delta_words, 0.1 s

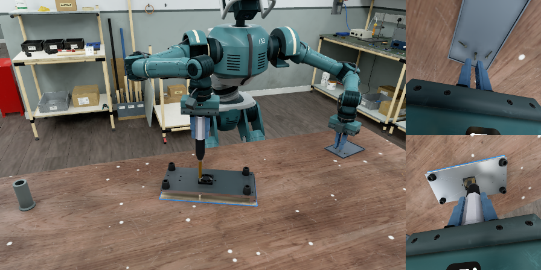R -4 428 820, 0 100 -1, -100 0 6, 29. L 576 618 1089, 1 100 1, 64 0 -77, 11. Base. Camera 656, 0 47 89, 100 -1 0

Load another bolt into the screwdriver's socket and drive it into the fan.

R left 1 down 5 tipaway 0 close 29 L right 0
